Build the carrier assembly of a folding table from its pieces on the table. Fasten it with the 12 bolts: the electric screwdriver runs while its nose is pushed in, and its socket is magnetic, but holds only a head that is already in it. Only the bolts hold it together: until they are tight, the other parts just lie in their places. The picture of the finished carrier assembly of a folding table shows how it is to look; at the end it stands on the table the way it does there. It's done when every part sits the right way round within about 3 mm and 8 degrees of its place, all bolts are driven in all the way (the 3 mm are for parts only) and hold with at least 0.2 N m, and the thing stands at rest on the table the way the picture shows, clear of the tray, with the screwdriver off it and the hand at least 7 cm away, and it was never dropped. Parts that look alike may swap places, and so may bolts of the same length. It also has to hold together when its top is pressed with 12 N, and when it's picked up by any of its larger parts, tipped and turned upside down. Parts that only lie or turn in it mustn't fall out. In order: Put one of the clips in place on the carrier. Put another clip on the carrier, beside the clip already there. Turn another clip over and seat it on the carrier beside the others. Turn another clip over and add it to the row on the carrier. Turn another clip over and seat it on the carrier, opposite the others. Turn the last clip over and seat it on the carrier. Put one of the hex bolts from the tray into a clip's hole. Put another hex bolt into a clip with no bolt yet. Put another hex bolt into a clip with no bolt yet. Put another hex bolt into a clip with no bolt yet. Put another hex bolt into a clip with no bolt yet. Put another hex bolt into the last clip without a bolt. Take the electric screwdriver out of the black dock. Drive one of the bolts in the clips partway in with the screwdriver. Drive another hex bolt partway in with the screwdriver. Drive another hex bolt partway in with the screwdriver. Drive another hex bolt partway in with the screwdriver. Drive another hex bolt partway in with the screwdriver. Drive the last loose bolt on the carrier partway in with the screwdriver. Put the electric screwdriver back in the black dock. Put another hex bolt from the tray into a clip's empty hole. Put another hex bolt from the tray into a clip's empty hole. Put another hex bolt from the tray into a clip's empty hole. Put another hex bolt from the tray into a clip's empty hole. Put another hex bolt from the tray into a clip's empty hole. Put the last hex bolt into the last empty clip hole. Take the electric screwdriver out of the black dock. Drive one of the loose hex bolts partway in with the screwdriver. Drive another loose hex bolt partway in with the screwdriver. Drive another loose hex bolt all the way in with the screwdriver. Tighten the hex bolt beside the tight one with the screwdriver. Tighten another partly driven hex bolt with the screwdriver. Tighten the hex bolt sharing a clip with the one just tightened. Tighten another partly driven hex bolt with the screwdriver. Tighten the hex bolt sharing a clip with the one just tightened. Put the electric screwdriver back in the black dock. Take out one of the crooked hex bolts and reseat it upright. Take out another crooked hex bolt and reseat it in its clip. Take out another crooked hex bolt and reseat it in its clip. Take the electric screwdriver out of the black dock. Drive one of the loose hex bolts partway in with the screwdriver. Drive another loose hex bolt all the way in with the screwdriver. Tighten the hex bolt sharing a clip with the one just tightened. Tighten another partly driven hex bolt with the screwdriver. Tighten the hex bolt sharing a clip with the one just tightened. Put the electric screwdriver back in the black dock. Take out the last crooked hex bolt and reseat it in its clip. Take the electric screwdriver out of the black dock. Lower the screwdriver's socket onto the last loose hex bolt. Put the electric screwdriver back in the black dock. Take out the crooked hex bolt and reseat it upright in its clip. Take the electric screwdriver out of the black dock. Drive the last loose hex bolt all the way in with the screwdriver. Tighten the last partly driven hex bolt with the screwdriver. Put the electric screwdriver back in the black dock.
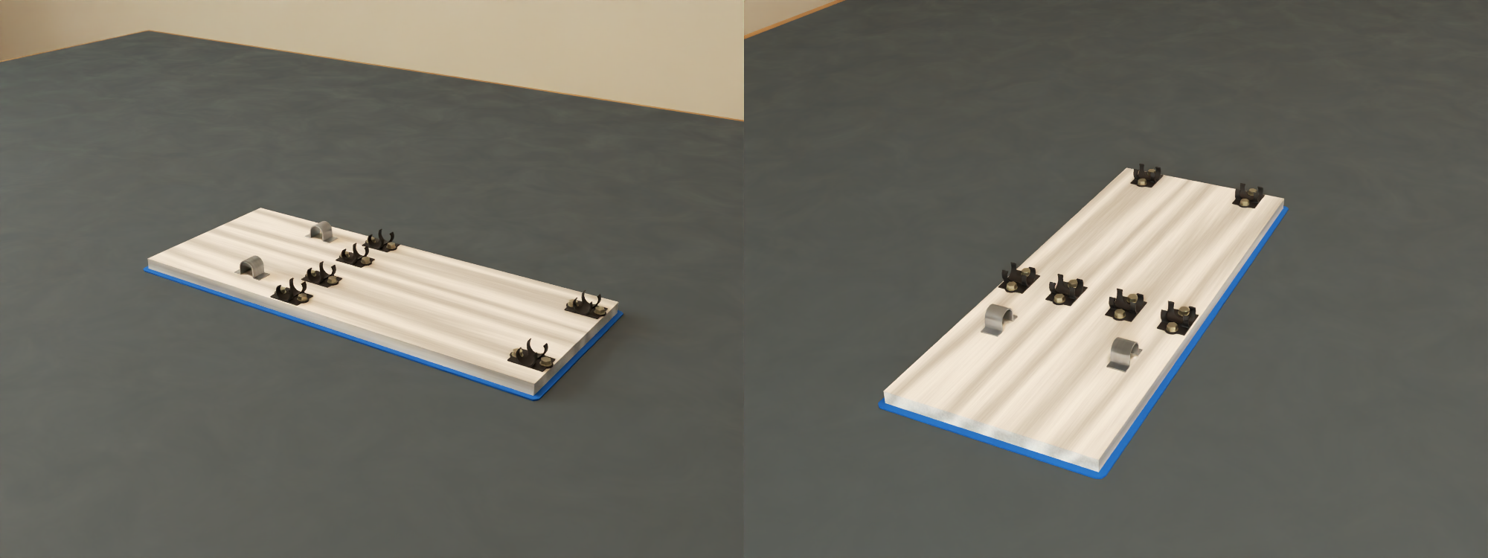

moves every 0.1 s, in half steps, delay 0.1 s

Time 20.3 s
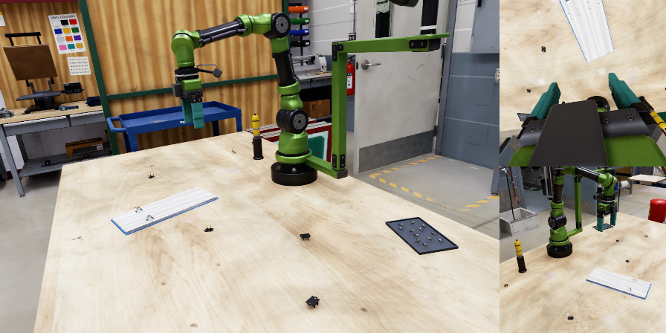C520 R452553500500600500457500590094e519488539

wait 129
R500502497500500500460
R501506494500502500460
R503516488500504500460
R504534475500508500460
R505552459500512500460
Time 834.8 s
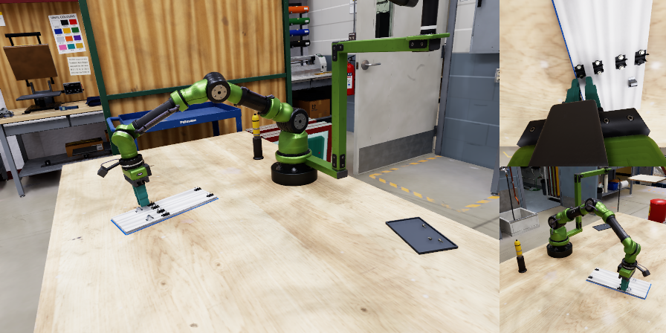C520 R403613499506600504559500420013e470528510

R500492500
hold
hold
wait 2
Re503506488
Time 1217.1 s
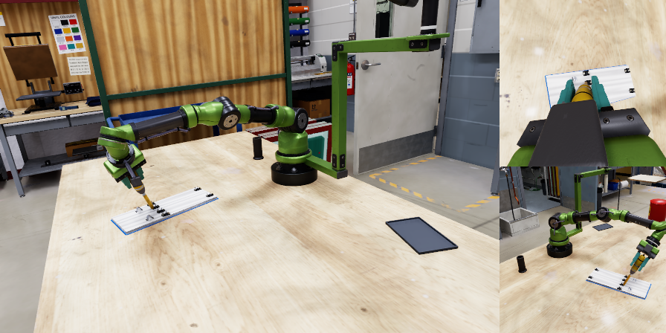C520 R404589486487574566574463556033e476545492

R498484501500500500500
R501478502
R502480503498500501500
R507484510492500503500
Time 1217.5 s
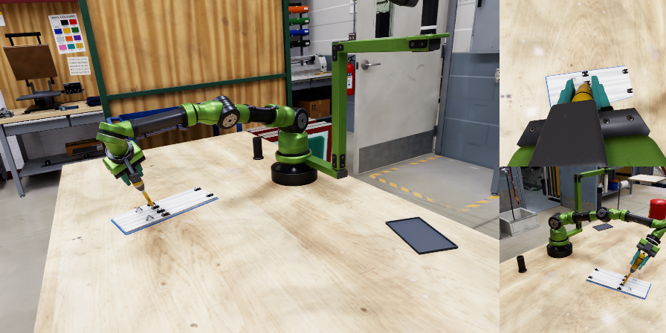C520 R404585487487574566575464556033e476543492

R514488519486502505500
R523490528479502508500
R529492536473500510500
R534494540469500512500
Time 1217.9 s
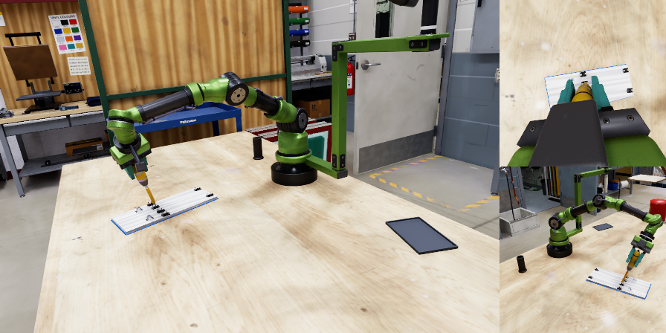C520 R408583492483582554577477560033e487522496

R533498543468500511500
R531500539471500508500
R526500533477498506500
R519500523485498506500
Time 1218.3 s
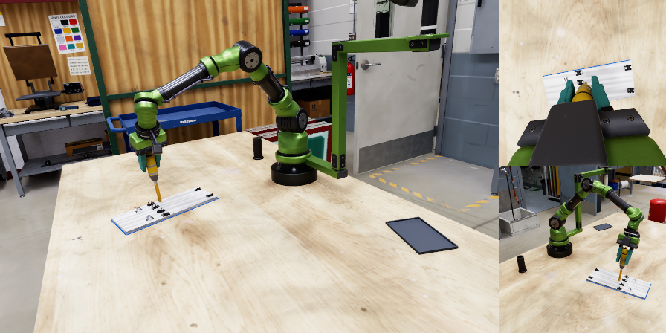C520 R414583501476590536577496563033e497505507

R511498515491500504500
R505498506496500501500
hold
hold
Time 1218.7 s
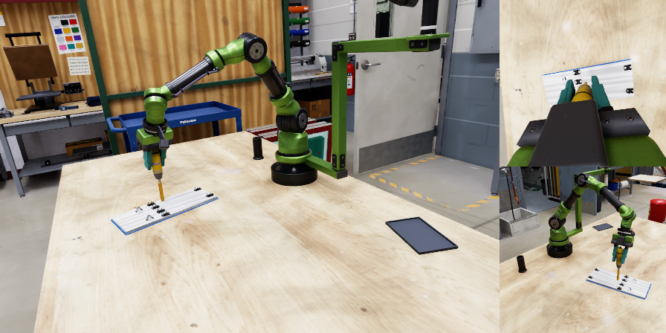C520 R416583502474591531577500564033e499502510

hold
hold
Re506502491
hold
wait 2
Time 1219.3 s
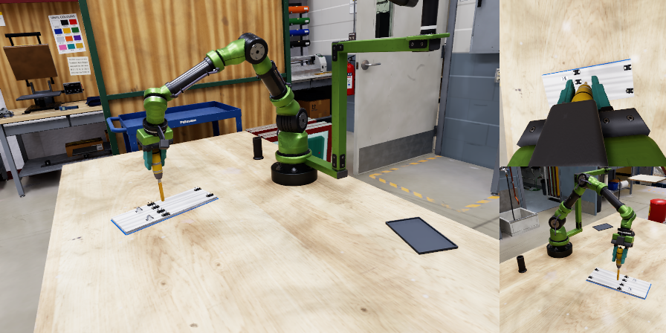C520 R416583502474591531577500564033e499503509

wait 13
R497500500
hold
R496500498
R494500499500502500500
R494502499
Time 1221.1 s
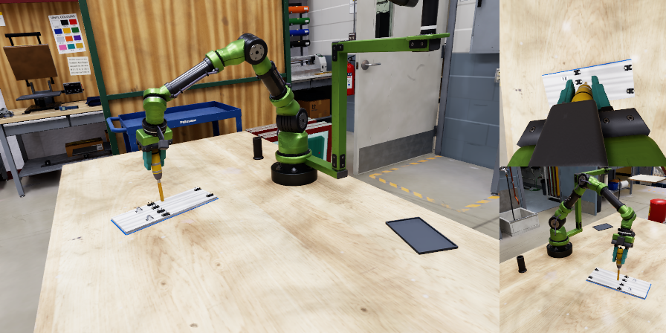C520 R415584502475591531577500563033e498503508

R494502499
R495500496
R495500496
R494500499500502500500
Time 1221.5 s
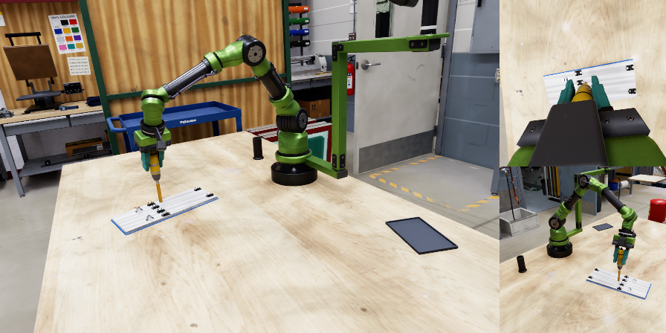C520 R414584502475591532578500563033e497504508

R494500499
R494500499
R496500498
R496500498
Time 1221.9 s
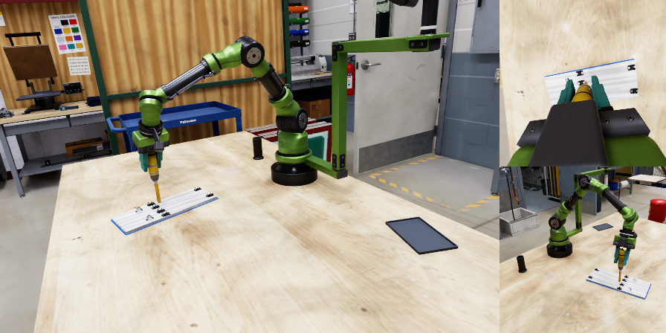C520 R413584502475591532578500562033e496505507

R496500498
R496500498500502500500
R496502498
R496502498
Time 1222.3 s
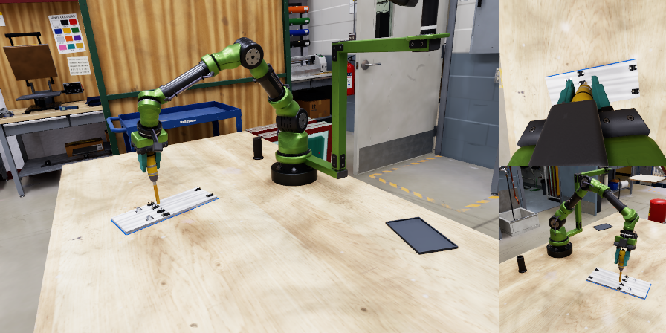C520 R412585501475591532579500562033e495506507

R497504500
R500504500
R501506502
R502506499
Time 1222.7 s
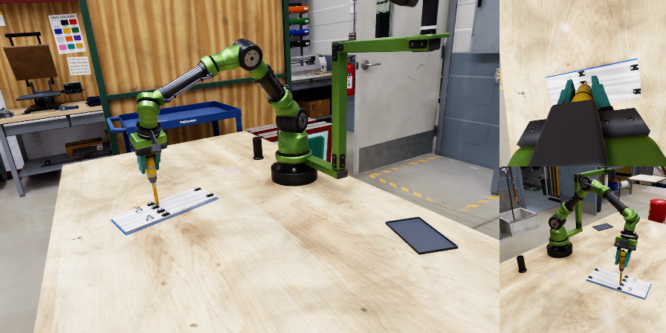C520 R412586501475591532579500561033e495507506

R500504500
R500506500
R500508500
R500510500
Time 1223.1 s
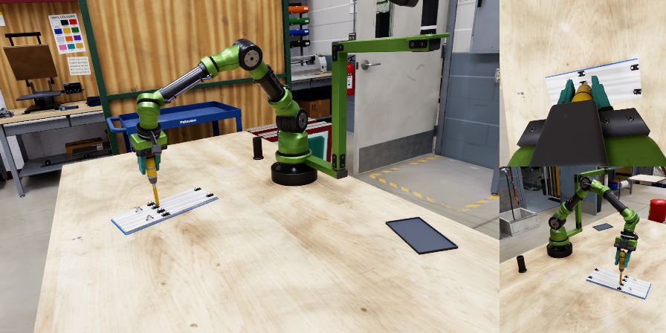C520 R412586501475591532579500561033e495507506

R500510500
hold
hold
R500502500
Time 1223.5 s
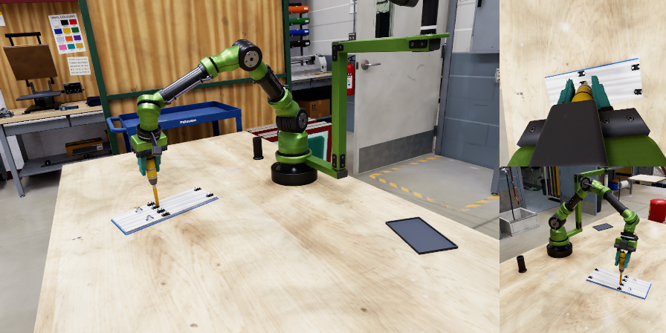C520 R412587501475591532579500561033e495507506

hold
R500502500
hold
hold
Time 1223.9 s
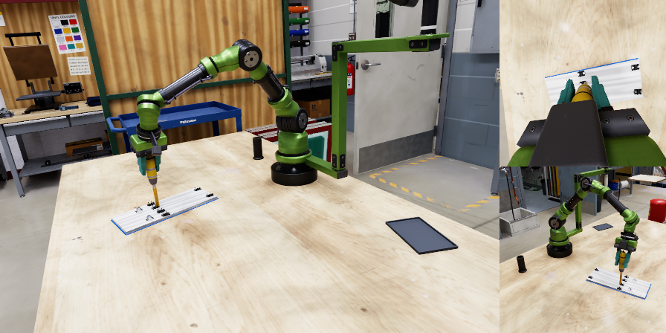C520 R412587501476591532579499561033e495507506

hold
hold
hold
hold
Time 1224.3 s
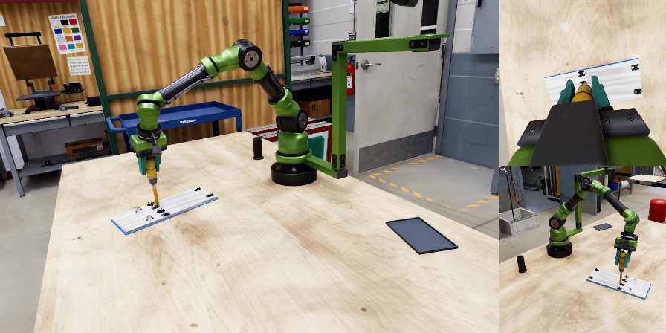C520 R412587501475591532579499561033e495507506

hold
hold
hold
hold
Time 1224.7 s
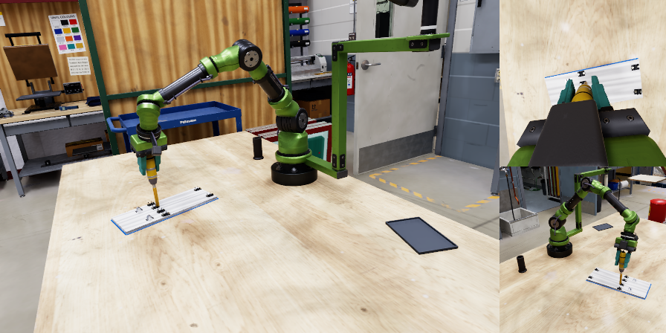C520 R412587501475591532579499561033e495507506

hold
hold
hold
hold
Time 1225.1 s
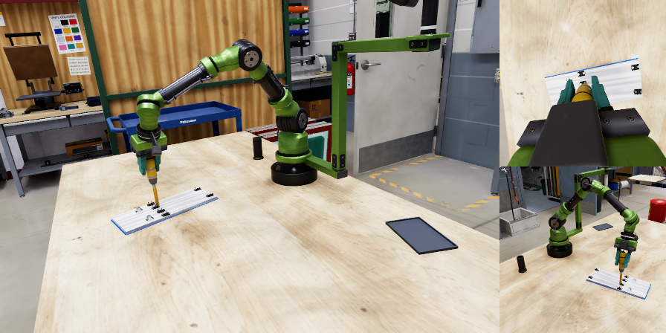C520 R412587501475591532579499561033e495507506

R500506500
R500508500
R500510500
R501510502
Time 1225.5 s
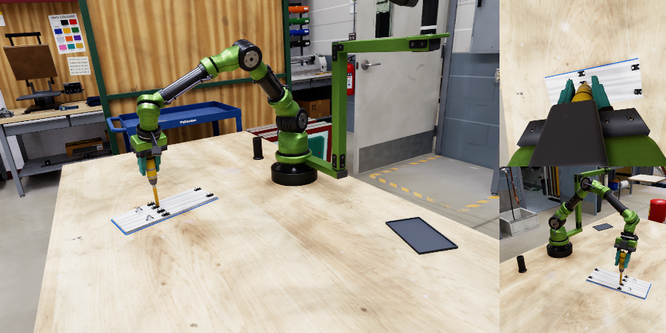C520 R412587501476591532579499561033e495507506

hold
hold
R500508500
hold
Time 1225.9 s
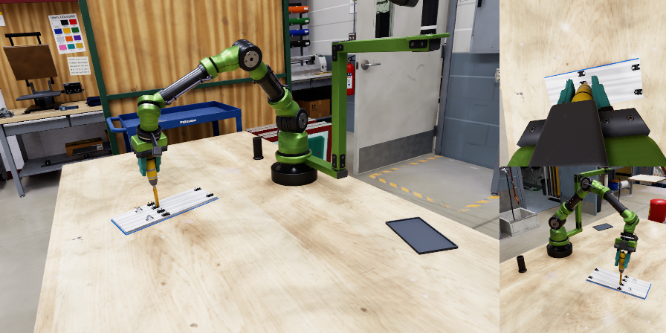C520 R412588501475591532579500562033e495507506

hold
hold
hold
hold
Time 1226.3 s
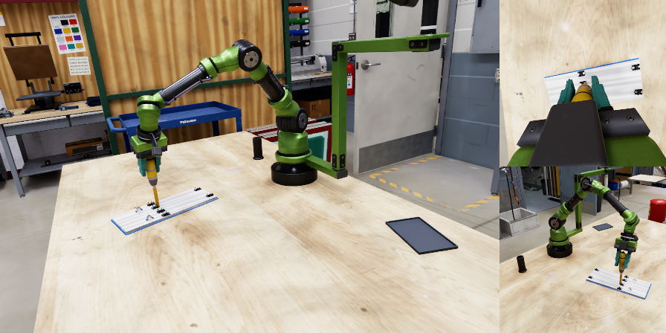C520 R412588501475591532579499562033e495507506

hold
hold
R500508500
hold
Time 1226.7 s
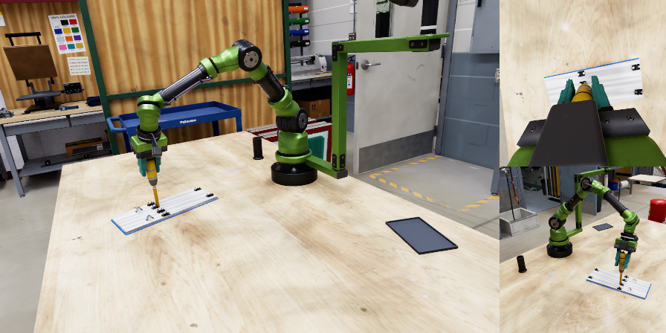C520 R412588501475591532579499562033e494507506

hold
hold
hold
hold
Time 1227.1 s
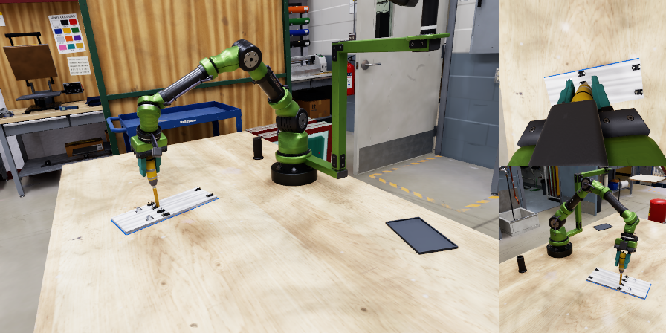C520 R412588501475591532579499562033e494507506

hold
R501506502
R501504502
R501500502
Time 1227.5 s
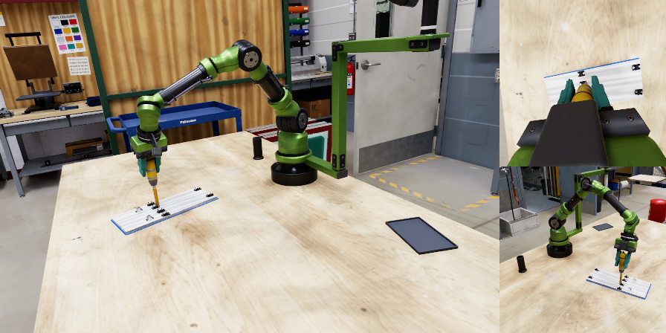C520 R412588501475591532579500562033e495507506

R500500500
R500500500
hold
hold
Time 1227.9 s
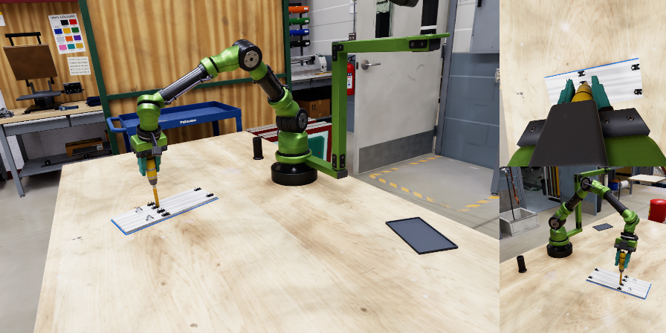C520 R412587501475591532579500562033e495507506

hold
hold
hold
hold
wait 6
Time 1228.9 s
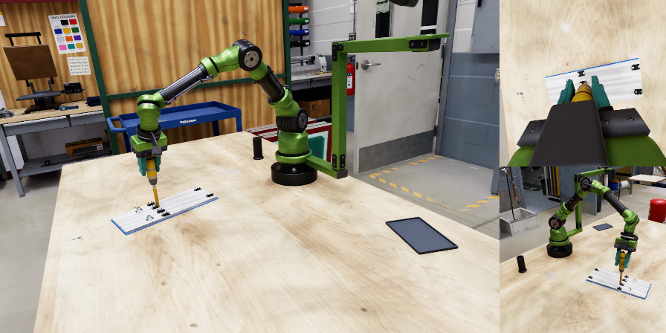C520 R412587501475591532579500561033e495507506

hold
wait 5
R501502502
R501502502498500501500
R505502504496500505500
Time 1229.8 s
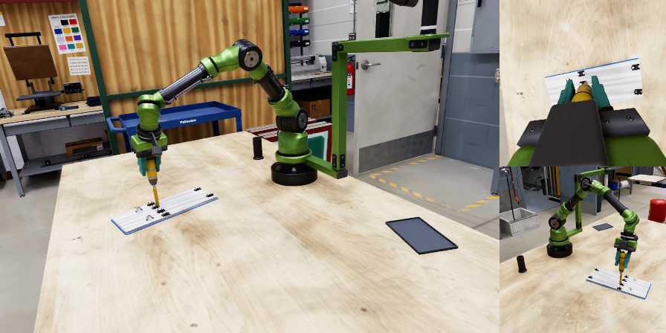C520 R412587501475592532579500561033e495507506

R509502509494500509500
R513502511491500511500
R515504514488500514500
R518504514487500517500
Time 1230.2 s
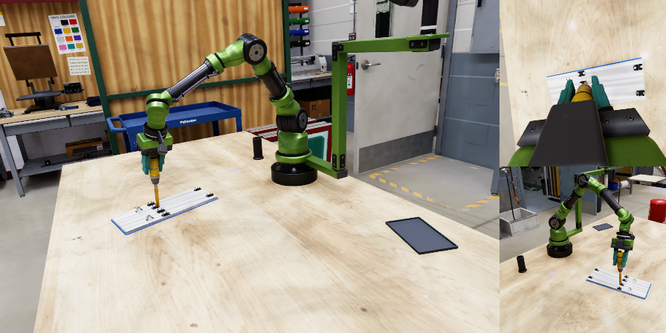C520 R414588503467591525578512561033e500501510

R518506514487500517500
R516506515486502515500
R516508515486500515500
R518508514487500517500
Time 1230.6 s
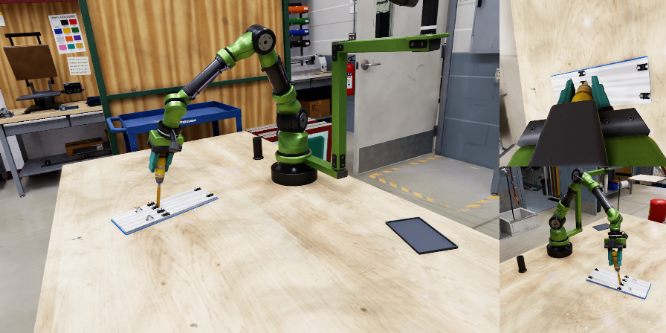C520 R418588506455588515575528559033e507496516

R517508513487500517500
R513508511489502513500
R509508509493502507500
R504504505496500505500
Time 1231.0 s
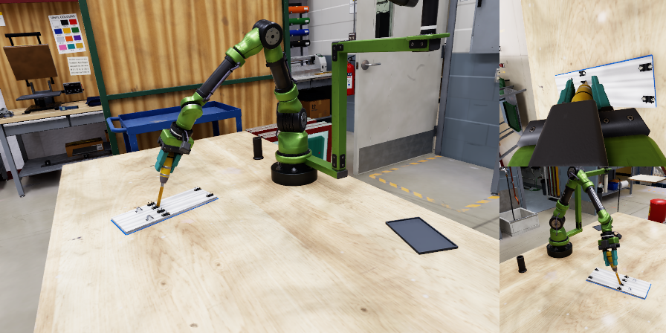C520 R421590509446584508572541556033e512494518

hold
R500494500
R500486500
R497480500
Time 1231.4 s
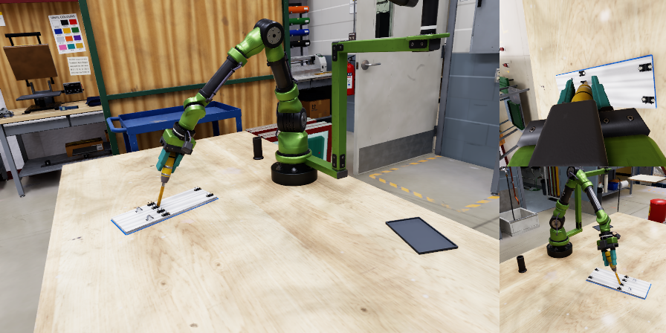C520 R421589509445583508572542556033e513493519

R496478498500500497500
R489482495504500495500
R480486492509500491500
R466490487514498485500
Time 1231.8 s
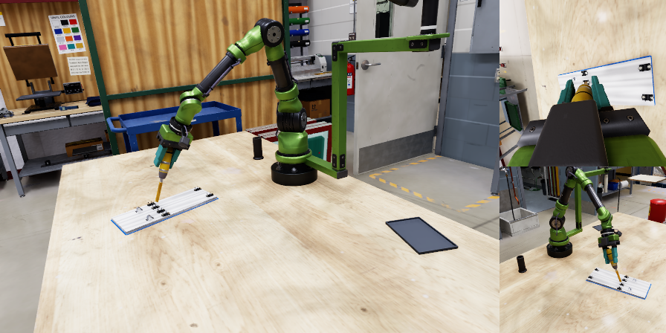C520 R419585508449585510573537557033e511493519

R453490482518498480500
R444490477521498475500
R441492473523498474500
R446494477520498476500
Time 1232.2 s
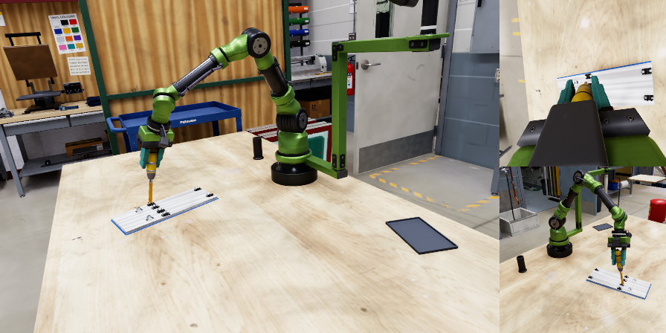C520 R408584503464591523577514562033e498503511

R454496481516498481500
R467498485511498487500
R481500491507498493500
R492498496
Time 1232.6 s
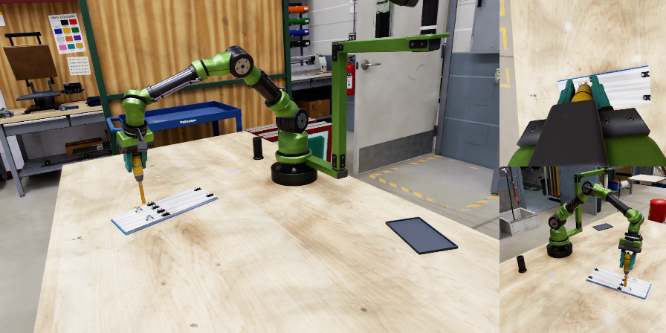C520 R401584500474592531577500564033e487512506

hold
hold
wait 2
Re503506488
hold
